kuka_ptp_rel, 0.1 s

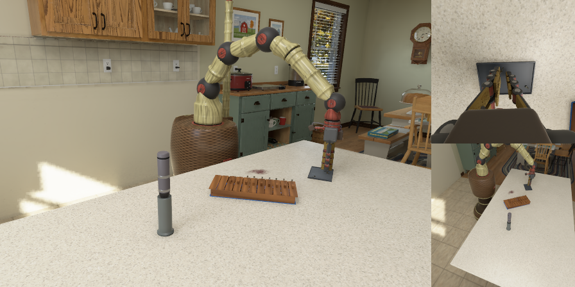R joints -10 35 29 69 0 47 -17, 703 116 37, 0 0 -100, 45 -90 0, 13. Torso joints 154. Base. Camera 1307 -1064 474, -72 64 -27, 66 75 2

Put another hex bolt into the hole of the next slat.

PTP_REL {A1 -0.14, A2 0.04, A3 0.03, A4 0.01, A5 -0.43, A6 -0.11, A7 -5.62}
